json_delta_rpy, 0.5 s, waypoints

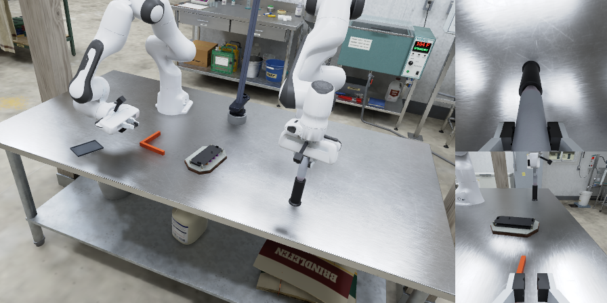R 485 -300 123, 0 99 -14, 100 0 1, 12. L 514 419 186, 1 1 -100, -17 -98 -1, 32. Camera 1554 472 842, -80 -26 -54, -36 93 8

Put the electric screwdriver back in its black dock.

{"right": {"position": {"x": -0.1, "y": 0.3, "z": -0.1}, "rotation": {"roll": 0.1, "pitch": 0.0, "yaw": 0.0}}, "left": {"position": {"x": -0.1, "y": -0.2, "z": -3.9}, "grip": 0.00}}
